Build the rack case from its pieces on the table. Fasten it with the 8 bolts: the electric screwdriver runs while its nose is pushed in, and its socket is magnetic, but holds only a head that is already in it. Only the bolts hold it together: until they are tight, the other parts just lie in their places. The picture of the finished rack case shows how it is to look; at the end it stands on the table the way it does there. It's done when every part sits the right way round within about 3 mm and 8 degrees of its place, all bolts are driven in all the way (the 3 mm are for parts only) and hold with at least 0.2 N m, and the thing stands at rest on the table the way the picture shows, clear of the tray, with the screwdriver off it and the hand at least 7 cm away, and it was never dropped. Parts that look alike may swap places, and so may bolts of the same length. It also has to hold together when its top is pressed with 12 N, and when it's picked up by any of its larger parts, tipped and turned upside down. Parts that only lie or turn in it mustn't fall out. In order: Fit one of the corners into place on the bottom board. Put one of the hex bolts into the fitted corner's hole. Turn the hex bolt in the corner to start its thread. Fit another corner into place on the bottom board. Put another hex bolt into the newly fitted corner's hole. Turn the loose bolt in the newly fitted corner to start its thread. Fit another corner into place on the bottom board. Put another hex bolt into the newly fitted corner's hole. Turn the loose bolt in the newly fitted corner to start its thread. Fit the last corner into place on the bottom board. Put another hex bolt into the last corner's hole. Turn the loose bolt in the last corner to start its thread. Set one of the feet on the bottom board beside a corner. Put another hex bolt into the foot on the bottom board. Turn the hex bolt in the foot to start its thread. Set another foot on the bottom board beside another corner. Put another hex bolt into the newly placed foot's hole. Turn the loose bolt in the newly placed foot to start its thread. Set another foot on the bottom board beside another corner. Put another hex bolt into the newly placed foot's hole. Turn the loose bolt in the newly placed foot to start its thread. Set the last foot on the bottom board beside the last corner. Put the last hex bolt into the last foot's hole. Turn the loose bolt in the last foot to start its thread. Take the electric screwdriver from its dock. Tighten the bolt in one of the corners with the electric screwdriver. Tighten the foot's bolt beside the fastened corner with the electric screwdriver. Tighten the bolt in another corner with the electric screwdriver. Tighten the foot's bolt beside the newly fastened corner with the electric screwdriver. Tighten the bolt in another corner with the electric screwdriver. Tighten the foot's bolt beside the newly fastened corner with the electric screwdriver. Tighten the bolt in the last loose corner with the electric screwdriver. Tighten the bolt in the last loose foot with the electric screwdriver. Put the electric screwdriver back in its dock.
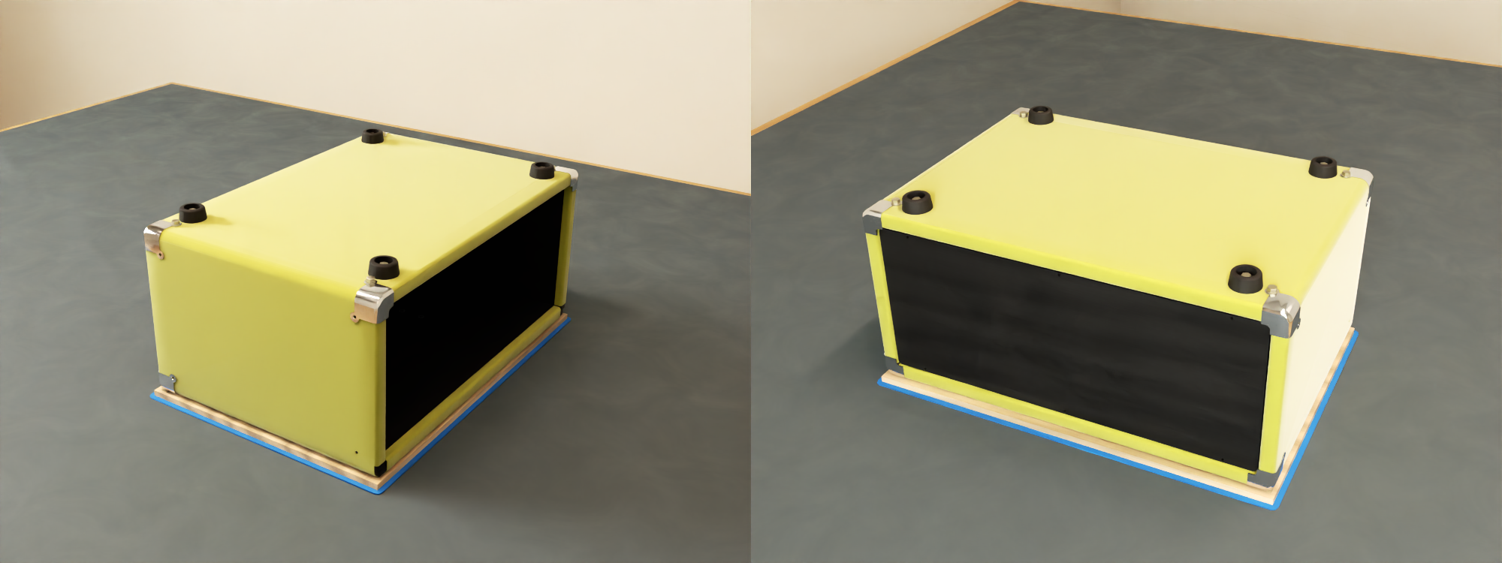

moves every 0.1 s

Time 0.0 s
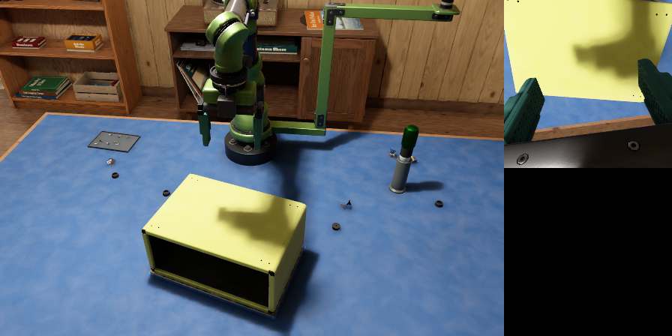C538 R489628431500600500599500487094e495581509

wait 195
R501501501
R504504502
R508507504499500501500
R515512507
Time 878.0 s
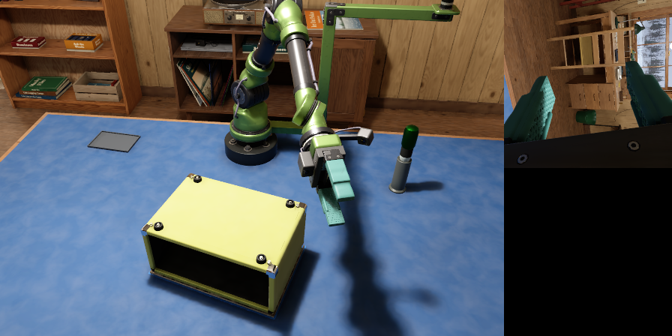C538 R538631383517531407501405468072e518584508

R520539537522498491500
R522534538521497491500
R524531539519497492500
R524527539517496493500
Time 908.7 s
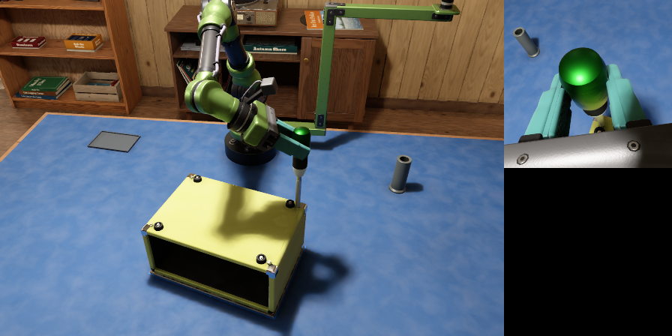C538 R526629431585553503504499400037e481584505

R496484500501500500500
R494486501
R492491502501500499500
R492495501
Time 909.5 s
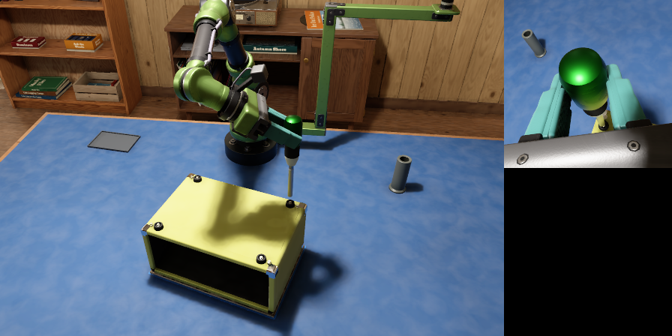C538 R522624431585553505505501400037e480584506

R501499500
hold
hold
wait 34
R500501500
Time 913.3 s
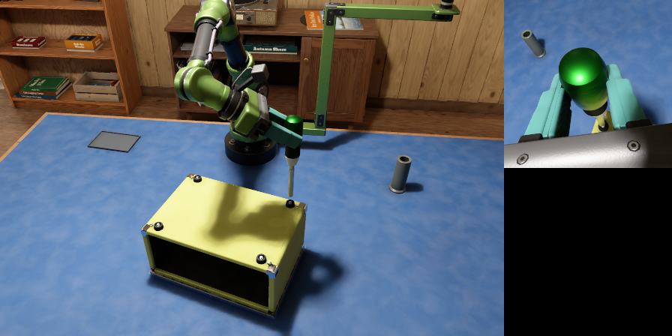C538 R522624431585553504505501400037e480584506

R500505500
R500507499
R501505499
R501503500
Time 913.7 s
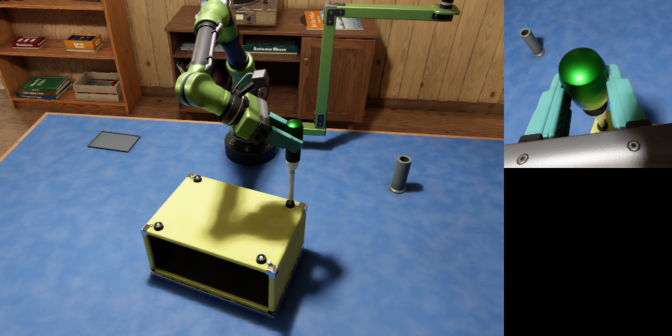C538 R523626431585553504505501400037e480584506

hold
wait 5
R500500500
R500503500
R500506500
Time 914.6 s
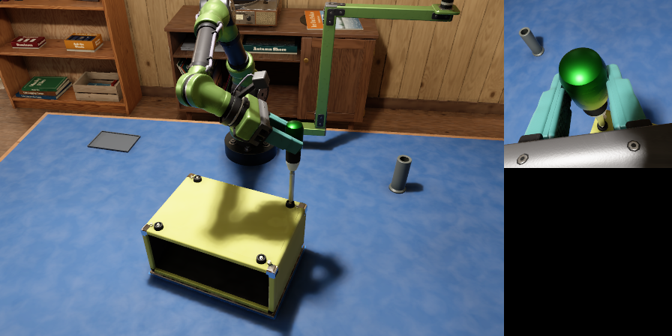C538 R523627431585553504505501400037e480584506

R499507500
R499507500
R499510500
hold
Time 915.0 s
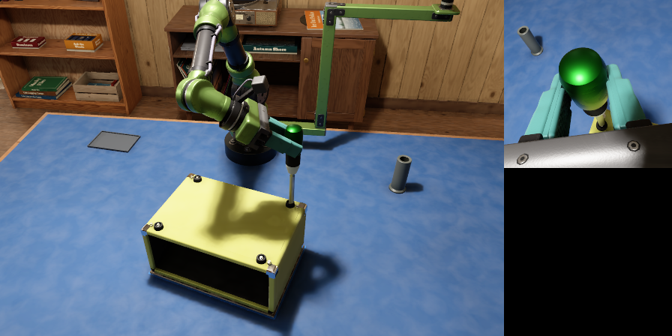C538 R523629431585552504505500400037e480585505

R499508501
hold
hold
R502508502
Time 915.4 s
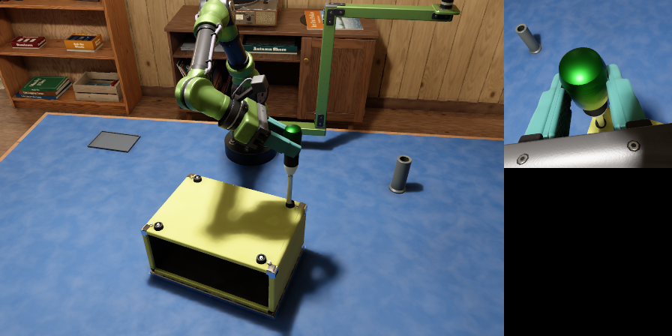C538 R522629431584553504504500400037e480584506

R500507501
R499506500
R500505500
R500506500
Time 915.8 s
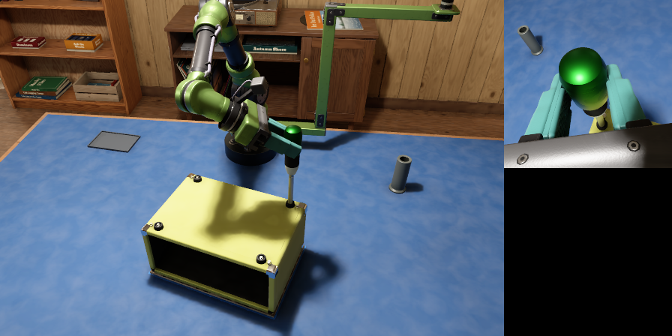C538 R522630431585552504505500400037e479585505

R500506500
R501507500
hold
R500507501
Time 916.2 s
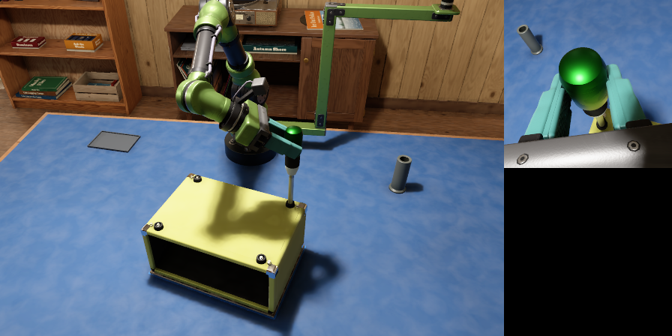C538 R523630431585553504505500400037e480585505

hold
R499507501
hold
hold
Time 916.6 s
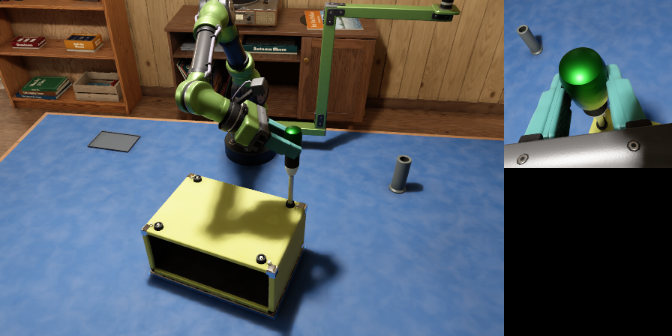C538 R522630432585552504505500400037e479585505

R500507500
hold
hold
hold
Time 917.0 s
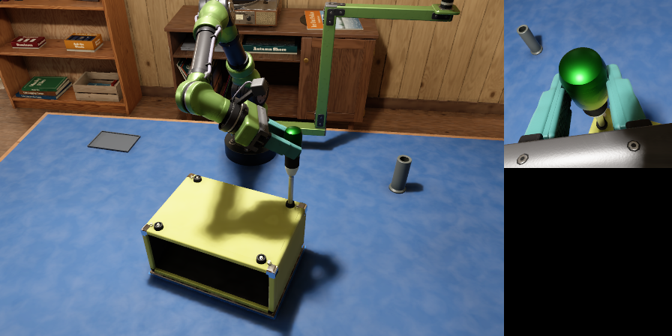C538 R522630431585552504505500400037e479585505

R500507500
hold
hold
hold
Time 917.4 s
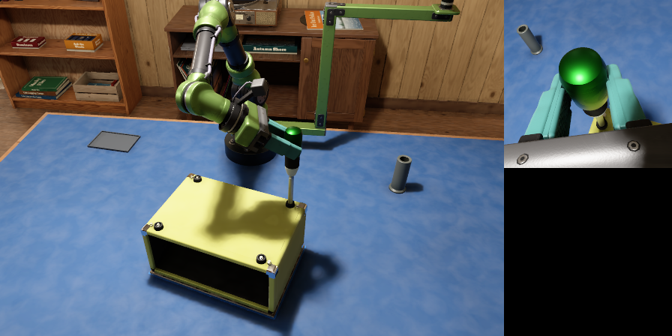C538 R522630431585553504505500400037e479585505

hold
R500507501
hold
hold
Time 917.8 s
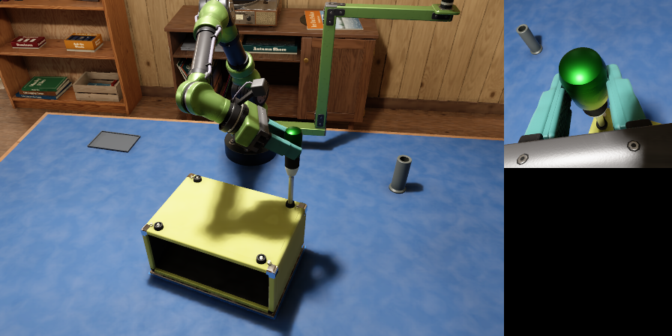C538 R522630431585553504505500400037e480585505

R500507500
hold
hold
hold
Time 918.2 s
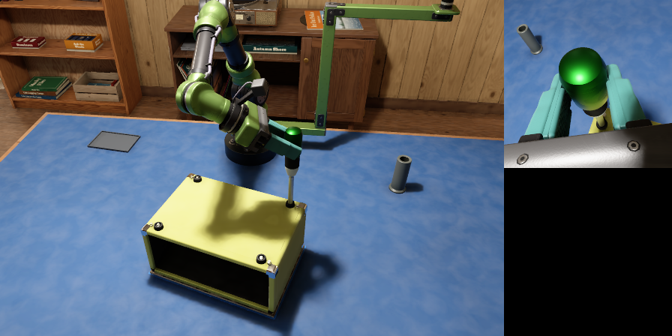C538 R522630431585553504505500400037e479585505

hold
hold
hold
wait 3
Re519498496
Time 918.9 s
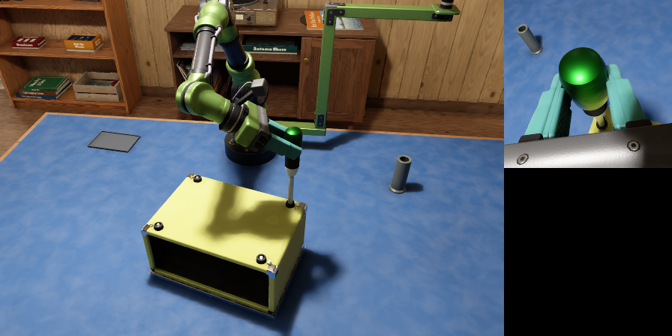C538 R522630431585553504505500400037e479585505

hold
hold
hold
hold
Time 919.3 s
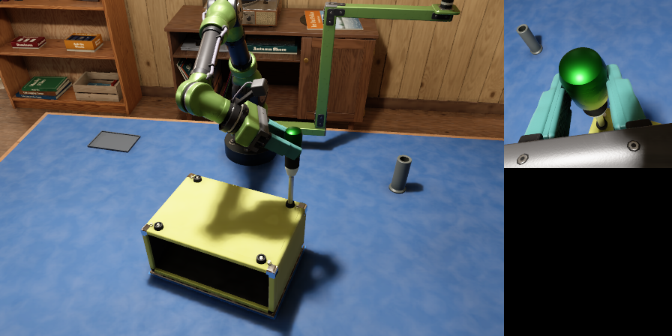C538 R522630431585553504505500400037e484584505

hold
hold
hold
hold
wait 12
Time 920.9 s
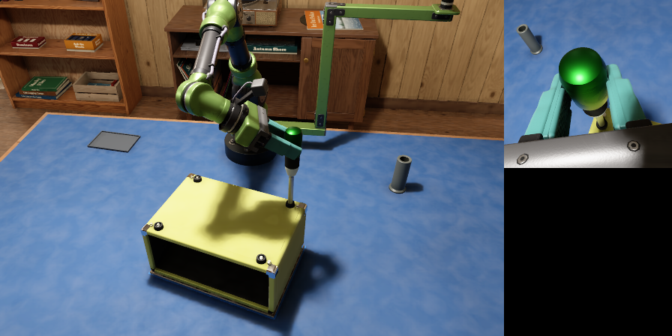C538 R522630431585553504505500400037e484584505

hold
hold
hold
hold
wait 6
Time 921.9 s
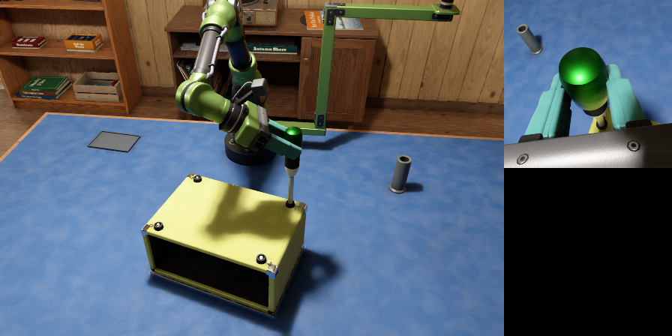C538 R522630431585553504505500400037e484584505

hold
hold
hold
hold
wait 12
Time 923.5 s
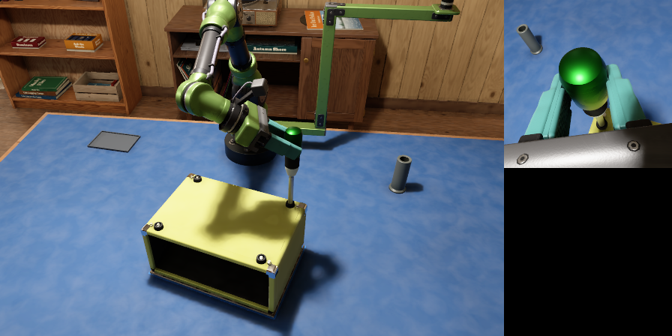C538 R522630431585553504505500400037e484584505

R500504500
R500500499
R500496499
R500495500
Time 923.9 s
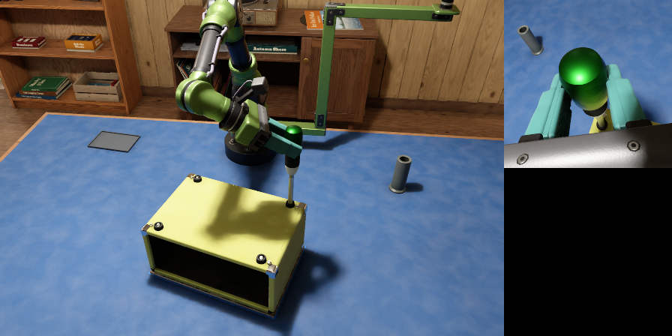C538 R522629431585553504505501400037e484584504

R500490499
R499484497500501500500
R496485489500503500500
R493488479500505500500
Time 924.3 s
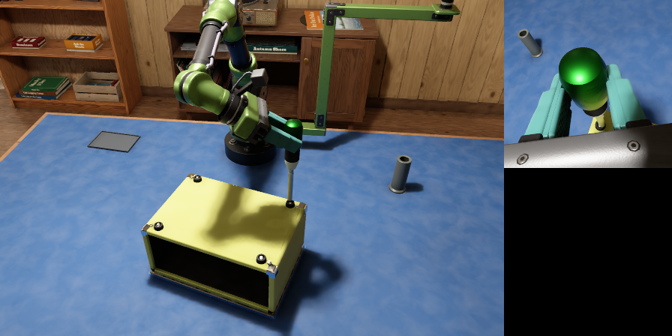C538 R522624429585553502503501400037e484584504

R490492467500508499500
R487494456500510499500
R486497451500512499500
R486499450499513499500
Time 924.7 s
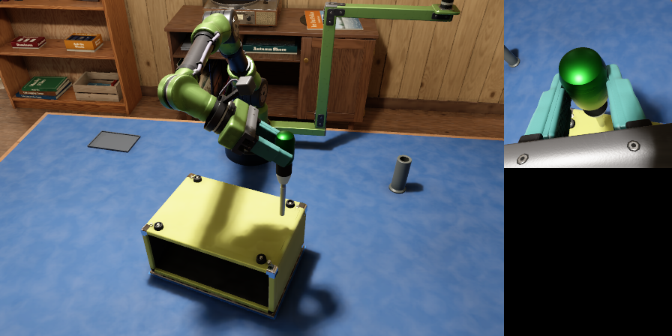C538 R516622412584553491489501401037e482591493

R487499452499512499500
R487500456500511500500
R489502465500509500500
R492504474499506499500
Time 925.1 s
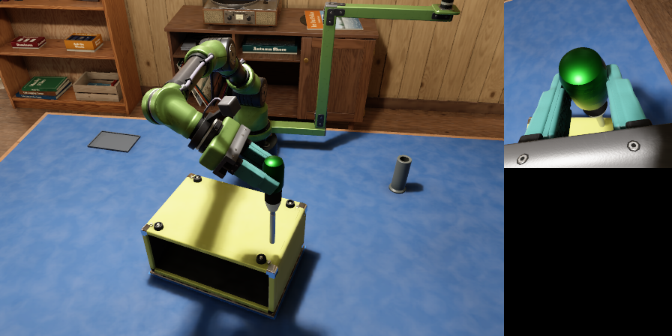C538 R511623393582553478474501404037e480603481

R496505484499504499500
R498505492
R499503497
hold
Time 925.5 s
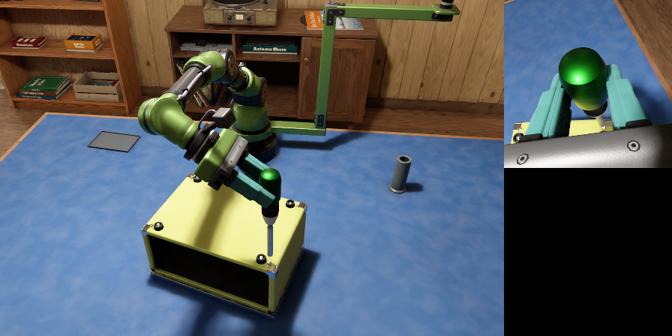C538 R509625389582552475470501405037e479606478

hold
hold
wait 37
R500501500
R499504499
